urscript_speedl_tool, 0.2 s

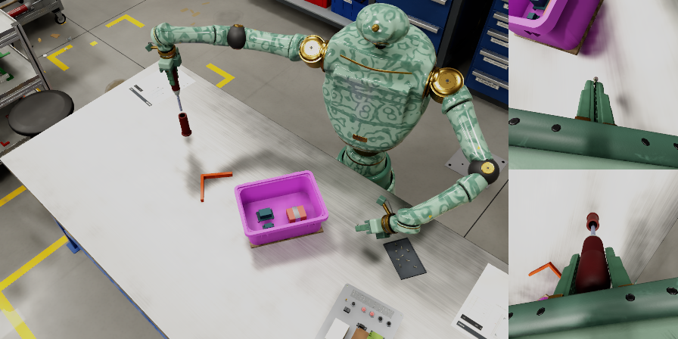R -397 1208 1515, 0 100 0, 22 0 98, 35. L 295 1444 924, -62 70 34, 77 48 41, 2. Base. Camera 1521, -4 76 64, 100 6 0

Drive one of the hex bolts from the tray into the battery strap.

speedl(in_tool([0.000, 0.000, 0.000, 0.00, 0.00, 0.00]), a=5) # right
rq_move(203) # right
speedl(in_tool([0.076, -0.038, 0.070, 0.20, 0.28, -1.38]), a=5) # left
rq_move(255) # left
set_base([0.000, 0.000, 0.00])
